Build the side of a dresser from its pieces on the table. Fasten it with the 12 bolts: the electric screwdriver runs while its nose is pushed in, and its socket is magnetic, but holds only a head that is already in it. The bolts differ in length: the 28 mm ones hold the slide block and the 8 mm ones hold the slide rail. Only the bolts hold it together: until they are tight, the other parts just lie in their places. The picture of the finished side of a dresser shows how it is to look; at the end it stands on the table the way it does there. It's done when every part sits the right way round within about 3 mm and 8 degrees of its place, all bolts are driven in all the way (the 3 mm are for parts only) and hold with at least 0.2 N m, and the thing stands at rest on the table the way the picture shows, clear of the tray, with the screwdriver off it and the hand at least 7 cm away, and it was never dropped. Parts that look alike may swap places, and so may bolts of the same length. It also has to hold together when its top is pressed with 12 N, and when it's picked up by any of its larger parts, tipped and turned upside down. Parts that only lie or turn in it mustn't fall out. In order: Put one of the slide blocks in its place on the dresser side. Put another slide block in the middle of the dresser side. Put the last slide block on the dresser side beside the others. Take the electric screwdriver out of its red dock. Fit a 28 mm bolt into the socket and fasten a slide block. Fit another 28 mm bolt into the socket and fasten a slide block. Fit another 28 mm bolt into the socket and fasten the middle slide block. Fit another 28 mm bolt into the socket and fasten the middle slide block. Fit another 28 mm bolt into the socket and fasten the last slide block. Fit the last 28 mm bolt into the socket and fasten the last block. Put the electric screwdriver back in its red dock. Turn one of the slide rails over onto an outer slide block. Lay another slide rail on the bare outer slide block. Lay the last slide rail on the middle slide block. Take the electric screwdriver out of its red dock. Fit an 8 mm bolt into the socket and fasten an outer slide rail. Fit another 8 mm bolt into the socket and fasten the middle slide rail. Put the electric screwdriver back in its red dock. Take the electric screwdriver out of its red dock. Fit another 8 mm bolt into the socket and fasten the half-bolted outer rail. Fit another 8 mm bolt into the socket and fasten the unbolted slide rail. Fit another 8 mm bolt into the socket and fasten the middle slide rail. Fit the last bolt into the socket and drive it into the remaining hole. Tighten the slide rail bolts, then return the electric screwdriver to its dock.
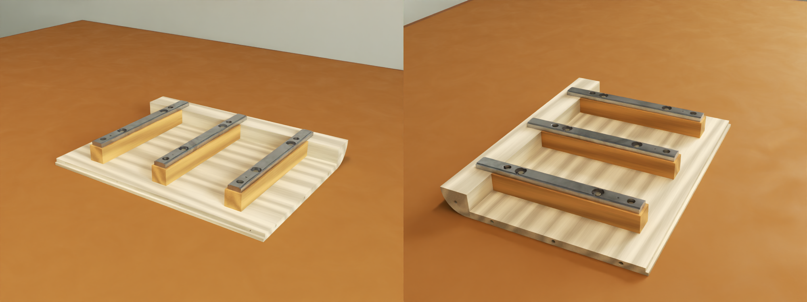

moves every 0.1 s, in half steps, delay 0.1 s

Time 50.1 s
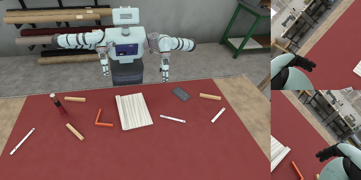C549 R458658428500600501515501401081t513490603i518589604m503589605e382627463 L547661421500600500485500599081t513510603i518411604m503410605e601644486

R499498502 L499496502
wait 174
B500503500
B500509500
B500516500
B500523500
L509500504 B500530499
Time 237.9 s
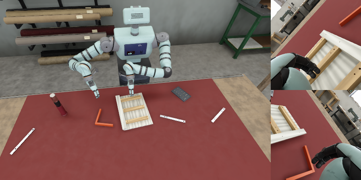C549 R435705418500600500549500413045t513510604i520568605m506568605e379690489 L495723438501600498476503597045t513489604i520432605m505432605e564690464

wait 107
Rt500498501i500504501m500501501
Rt500491501i500510501m499507501
Rt500485500i499516500m499514501
Rt500483499i498516499m498518500
Rt500487498i498511498m498515499
hold
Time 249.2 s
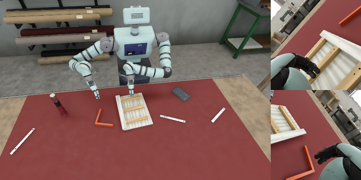C549 R435705418500600500549500413079t513494604i518586605m504584606e379690489 L495723438501600498476503597045t513489604i520432605m505432605e564690464

hold
Rm500501500
hold
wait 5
R502488501e503500493
R504474500
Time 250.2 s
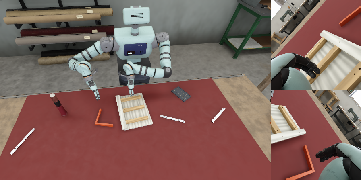C549 R435705418500600500549500413081t513490603i518589604m503590605e379690489 L495723438501600498476503597045t513489604i520432605m505432605e564690464

R504452502
R501430503t500504501i500499500m500499500e494450480
R499416502t500510501i500494501m500493500
R498408499i500488501m500488500e496436479
R487418499t500507501i500488501m500488500
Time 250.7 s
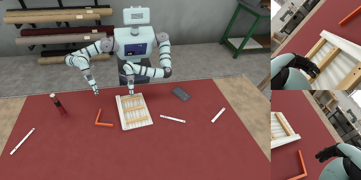C549 R435688417500600500549500413077t513496604i517584605m503585605e377679485 L495723438501600497476503597045t513489604i520432605m505432605e564690464

R469440495t500506500i500496500m500495500
R448462490500498500500t500503500
R429482483499496502500t500508500i500498500m500499500e499510508
R416492482499496502500t500515500i500491500m500495500
R413496485t501523498i500485499m500491499
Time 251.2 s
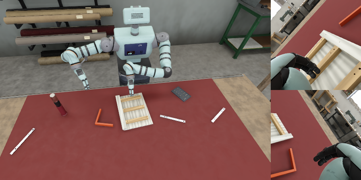C549 R421677414500600500551500414059t513505605i517576606m503577605e376672485 L495723438501600497476503597045t513489604i520432605m505432605e564690464

R411496484499498502500t500496500i500501500m500499500e499514502
R409494483499496502500
R410496481
R412496482501498503500m500501500
R411500484501496503500e509496480
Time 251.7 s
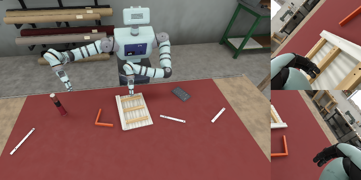C549 R396676409501600500553500415057t513505605i517574606m503575605e375674487 L495723438501600498476503597045t513489604i520432605m505432605e564690464

R410502481
R414502481498498504500
R422498483498498504500
R442498487
R464498492
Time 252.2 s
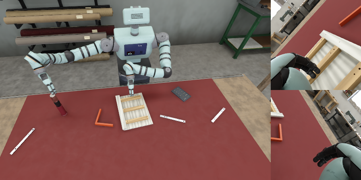C549 R373677403501600500556500417058t513504605i517575606m503575605e378670481 L495723438501600498476503597045t513489604i520432605m505432605e564690464

R481496498
R496496500499498502500
hold
hold
hold
hold
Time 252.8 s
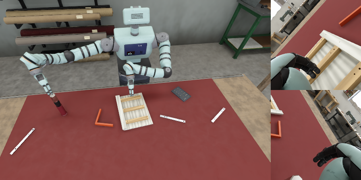C549 R369677402500600500557500418058t513504605i517575606m503575605e379668478 L495723438501600498476503597045t513489604i520432605m505432605e564690464

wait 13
R500498504500502500500
R498506504501504498500
R497518503504506495500
R495536502506508492500
R495552502505510489500
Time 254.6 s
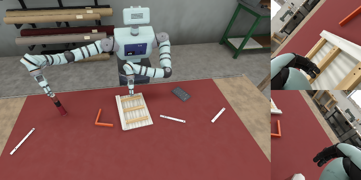C549 R368681402502600502554500416058t513504605i517575606m503575605e379669478 L495723438501600497476503597045t513489604i520432605m505432605e564690464

R498560504503508493500
R500560504
R500556504
R500552504500500500500e509538500
R502540505
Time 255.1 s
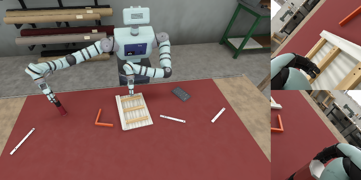C549 R367698402507600504550500413058t513504605i517575606m503575605e379678481 L495723438501600498476503597045t513489604i520432605m505432605e564690464

R504528506
R502512505
hold
R503496503
hold
hold
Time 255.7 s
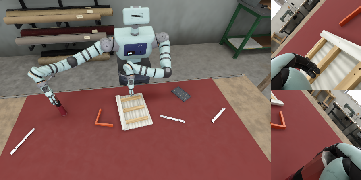C549 R367703403507600504550500413058t513504605i517575606m503575605e380683482 L495723438501600498476503597045t513489604i520432605m505432605e564690464

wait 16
R504496502
R504498502
R502500501501500498500
R501502503
R503502503
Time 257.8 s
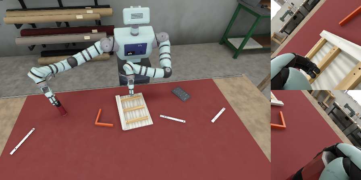C549 R367704402508600505550500413058t513504605i517575606m503575605e380683482 L495723438501600498476503597045t513489604i520432605m505432605e564690464

R504504502
R502502501502500501500
R501500503
R503500503500500500500
hold
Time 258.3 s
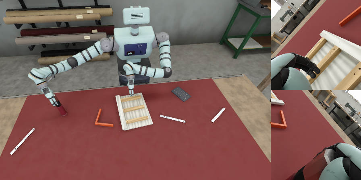C549 R367706402508600505550501413058t513504605i517575606m503575605e380684481 L495723438501600498476503597045t513489604i520432605m505432605e564690464

hold
Rt500501500m500498500
Rt500507500i500495500m500495500
Rt500510500i500490500
Rt500504500m500495500
Rt500504500i500496500m500495500
Rt500498500i500498500m500495500
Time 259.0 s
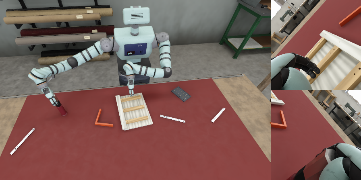C549 R368706402508600505550501413044t513511605i517566606m503570605e380684481 L495723438501600498476503597045t513489604i520432605m505432605e564690464

Rt500504499i500497499m500499499
Rt501513498i500491498m500498499
Rt501518497i500489498m500497499
Rt501517497i500490498m500496499
Rt501517496i500489498m500496500
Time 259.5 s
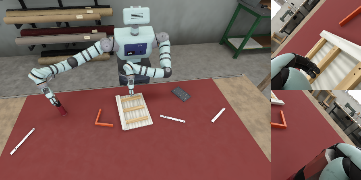C549 R368706402508600505550501413032t513518604i517560605m503565604e380684481 L495723438501600498476503597045t513489604i520432605m505432605e564690464

Rm500497500
Rt502521494i499483496m500493499
Ri499482495m500493499
Rt502522494i499482495
Rt502522493
hold
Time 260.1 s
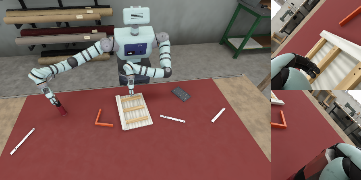C549 R368706402508600505550501413027t513520604i517560605m503559604e380684481 L495723438501600498476503597045t513489604i520432605m505432605e564690464

hold
Ri500482495
R501494503
R501486503
R501472503
R501456503
R504440502t503522493
R506430501
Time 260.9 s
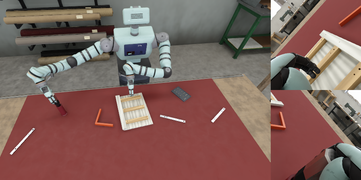C549 R367701402508600505550501413027t512520604i518560605m503559604e380681481 L495723438501600498476503597045t513489604i520432605m505432605e564690464

R505424504t504522493
R502420510
R500418509
R500422504
R503438503
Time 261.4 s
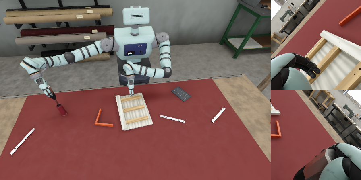C549 R367682402508600505550501413027t513520604i518560605m503559604e380669478 L495723438501600498476503597045t513489604i520432605m505432605e564690464

R503458503
R503478503
R503488503t504522493 L501496503
hold
hold
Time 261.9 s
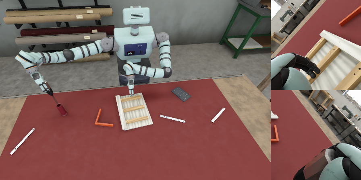C549 R367673402508600505550501413027t513520604i518560605m503558604e381663475 L495723438501600498476503597045t513489604i520432605m505432605e564690464

hold
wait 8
Ri499481494
hold
hold
hold
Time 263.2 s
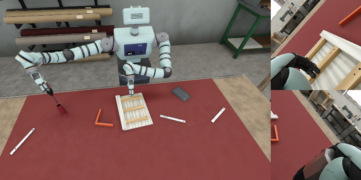C549 R367673402508600505550501413027t514520604i519559605m503558604e381663475 L495723438501600498476503597045t513489604i520432605m505432605e564690464

hold
Ri498481494
hold
hold
hold
Rm501497499
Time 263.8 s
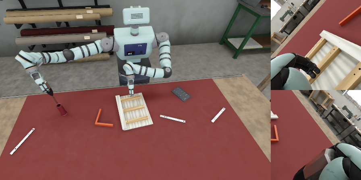C549 R367673402508600505550501413027t514520604i517560605m503558604e381663475 L495723438501600498476503597045t513489604i520432605m505432605e564690464

hold
hold
Rt502522493
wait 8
Rt501522493
hold
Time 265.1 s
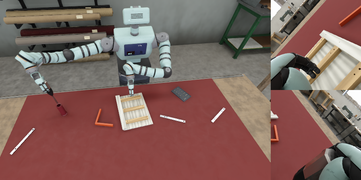C549 R367673402508600505550501413027t514520604i517560605m504558604e381663475 L495723438501600498476503597045t513489604i520432605m505432605e564690464

hold
hold
Rt503522493
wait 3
B499500500
B490501500
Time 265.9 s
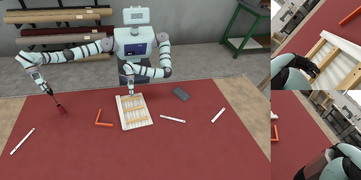C549 R367673402508600505550501413027t512520604i517560605m504559604e381663475 L495723438501600498476503597045t513489604i520432605m505432605e564690464

B476502500
L501492512498500499500 B464504500
B460504499
Rt504522493 B466504499
B481502500
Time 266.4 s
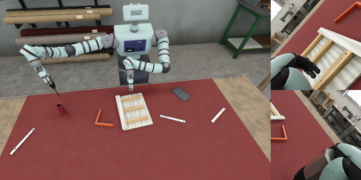C549 R366672420508600505550500413027t513520604i517560605m504559604e380663490 L494722455502600497477504597045t513489604i520432605m505432605e563690477

B495500506
B501500518
Rt502522493 B501500534
B500500548
B500500559
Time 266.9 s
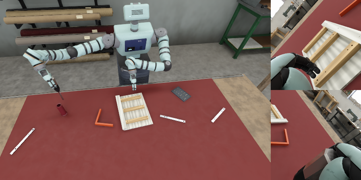C549 R377675409508599507556501417027t513520604i517560605m504558604e384663487 L502724455502600498469502595045t513489604i520432605m505432605e567690486

B500500566
B500500568
B500500566
R501496503 B501500561
B501500551
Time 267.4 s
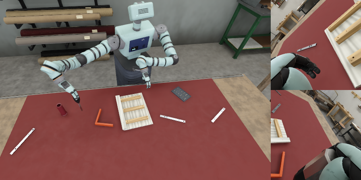C549 R419674386506600508575501434027t513520604i517560605m504558604e407663462 L529724460502600498447503585045t513489604i520432605m505432605e585690505

B500500537
B499500521
hold
hold
hold
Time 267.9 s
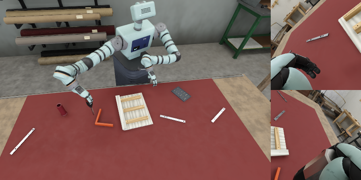C549 R436673380505600508581501441027t513520604i517560605m504558604e419663452 L539723464503600498439503579045t513489604i520432605m505432605e591690515

hold
hold
hold
hold
hold
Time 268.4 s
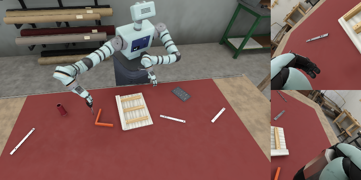C549 R436673380505600508581501441027t513520604i517560605m504558604e419663452 L539723464503600498439503579045t513489604i520432605m505432605e591690515

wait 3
Li500499500
Lt500504501i499495501m499507498
Lt500511501i497487501m499519487
Lt500517500i495484500m499527472
Lt500517499i495485498m500523462
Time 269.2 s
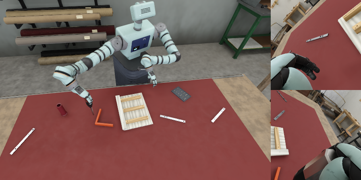C549 R436673380505600508581501441027t513520604i517560605m504558604e419663452 L539723464503600498439503579048t513494605i519426606m505441601e591690515

Lm501512475
Li498496499
Lm501501495
Lm500500496
hold
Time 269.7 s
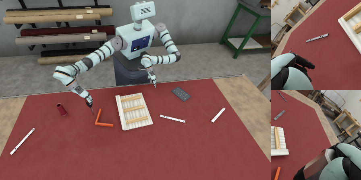C549 R436673380505600508581501441027t513520604i517560605m504558604e419663452 L539723464503600498439503579060t513510603i513411604m505464566e591690515

hold
R502494505 Lt500494501i499507501
R515498507504502502500 L511496505500498500500t500490499i499513496
R532502508507506503500 L526496505500496500500t500487494i500516489
R554508507513512506500 L551494508500492500500t500487488i500513487
R576514506519518506500 L577492510500486500500t500489488i501510491
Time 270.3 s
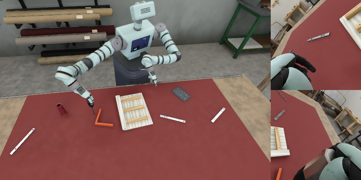C549 R439674380504599511579503439027t513520604i517560605m504558604e420663452 L541723464503600499438503578043t513500603i513425600m505463563e593690516

R590518505522522505500 L594492511501484503500t501489492i501510497
R593520507524522506500 L602492513501482503500t501489496i501510499e558504546
R593522509524524504500 L599492514500482500500t501491499i502512500
R590524510524526504500 L597492513500482500500t501490499i501511500
R588526509525526503500 L597490513500482500500i501505500
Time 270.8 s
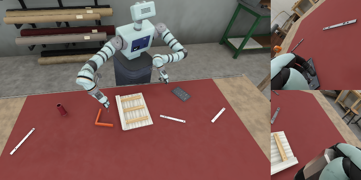C549 R462681381502595532565523428027t513520604i517560605m504559604e428666447 L566722466501600499427502568018t514483591i514442592m505463563e609689527

R586528508523524502500 L600490512500482500500t500495500i500504500e540500547
R585528510524524500500 L602492513500482500500t500494500
R583528511524526500500 L600496517502484501500t499503500i500504499m500500499
R578526511524528500500 L593496513500484500500t500497497i501508496m500500497
R576526512524528500500 L584496509500486500500t501492495i502512493
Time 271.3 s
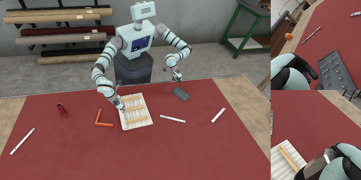C549 R486690383511585552546542422027t513520604i517560605m504559604e442668442 L594721469500600500417500556005t514474591i515449592m505464562e621688541

R574526511522526499500 L561494506501490498500t501489495i502511494m500500497
R573528513523528497500 L535494505501494498500t501491497i501506497m500500497
R571526517521528496500 L516496503498496499500t500503504i498491505m500500502
R568524520521528496500 Lm500500504
R566520523521528496500 Lm500500502
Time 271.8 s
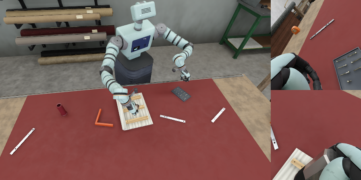C549 R508699386527571565526560424027t512520604i517560605m504559604e455671440 L608721469500600500412500548000t515468588i516457588m505464559e625687546

R566518523522528495500 L498496504m500500502
R564522524522528495500m500496499
R561526525520530494500
R560532527520530494500t504522493
R560538527520528494500
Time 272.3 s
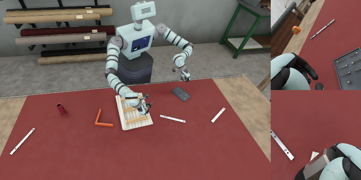C549 R527706391549554568510574434027t512520604i517560605m503559605e462676440 L608720469500600500412500548002t515472591i515450592m505464562e625687546

R558542528519528493500
R552542530518526495500
R539534524513522495500
R525520518509514495500
R511506509503506497500
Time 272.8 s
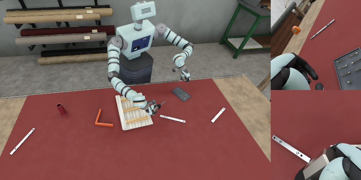C549 R543718397567540562499585447027t513520604i517560605m503559604e466685442 L608721469500600500412500548002t515472591i515450592m505464563e625687546

hold
R498496504
hold
hold
hold
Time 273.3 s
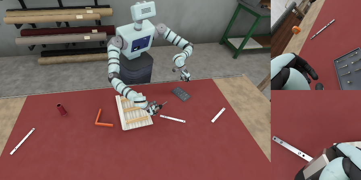C549 R544719398569538561498586448027t513520604i517560605m503559604e466686443 L608720469500600500412500548002t515472591i515450592m505464563e625687546

hold
hold
hold
R498494504
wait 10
Rt504521493
hold
Ri500480493
hold
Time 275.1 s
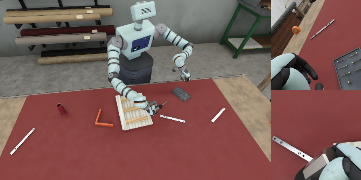C549 R544719398569538561498585448027t513520604i517560605m503559604e466686443 L608720469500600500412500548002t515472591i515450592m505464563e625687546

Rm500497499
hold
hold
Rt503521494
hold
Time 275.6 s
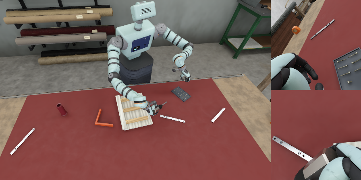C549 R544719398569538561498585448027t513520604i518560605m503559604e466686443 L608720469500600500412500548002t515472591i515450592m505464563e625687546

hold
hold
hold
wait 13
L500500500497500501500
L503504497495502502500
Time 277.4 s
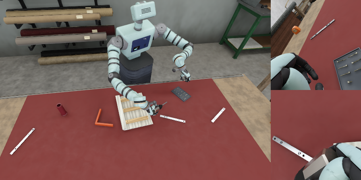C549 R544719398569538561498585448027t513520604i518560605m503559604e466686443 L608720469500600500412500548002t515472591i515450592m505464563e625687546

L509512495489502504500
L513518491483502508500
L514524489481504509500
L514530489480504506500
L510530493485502504500
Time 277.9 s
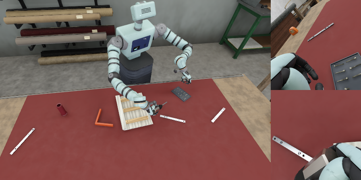C549 R544719398569538561498585448027t513520604i518560605m503559604e466686443 L611725466495599489413501550002t515472591i515450592m505464563e625692551

L505528498489500504500
L500522500
L499514502
L499506502
L499500502
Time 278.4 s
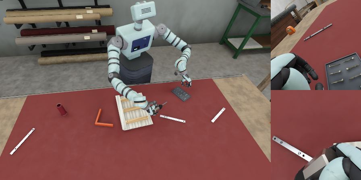C549 R544719398569538561498585448027t513520604i518560605m503559604e466686443 L612733464492598481414503550002t515472591i515450592m505464563e624696555

hold
hold
Rm501497500
hold
hold
Rm500497499
